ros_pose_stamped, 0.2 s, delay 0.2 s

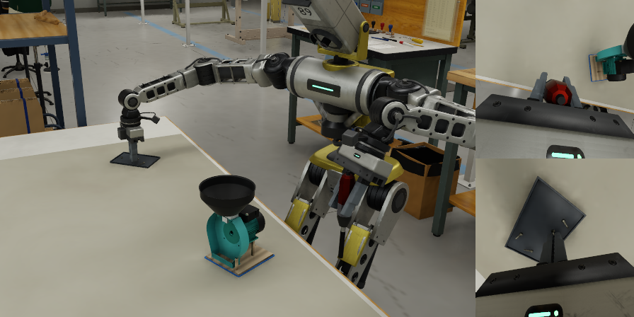R 387 -587 23, 0 0 -100, 22 98 0, 2. L 468 348 224, 46 -12 -88, -26 -97 -1, 30. Base. Camera 1278 920 724, -62 -68 -38, -74 67 1
right_pose: {position: {x: 0.3873, y: -0.5867, z: 0.0231}, orientation: {x: -0.111, y: -0.994, z: 0.002, w: 0.002}}
right_gripper: {position: 0.0019}
left_pose: {position: {x: 0.4680, y: 0.3476, z: 0.2240}, orientation: {x: 0.961, y: -0.126, z: 0.245, w: 0.029}}
left_gripper: {position: 0.0301}
base: {forward: 0.0000, left: 0.0000, turn_left: 0.000}

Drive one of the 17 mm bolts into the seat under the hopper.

right_pose: {position: {x: 0.3871, y: -0.5869, z: 0.0438}, orientation: {x: -0.111, y: -0.994, z: 0.001, w: 0.001}}
right_gripper: {position: 0.0054}
left_pose: {position: {x: 0.4676, y: 0.3476, z: 0.2250}, orientation: {x: 0.961, y: -0.126, z: 0.245, w: 0.029}}
left_gripper: {position: 0.0001}
base: {forward: -0.0002, left: 0.0000, turn_left: 0.000}
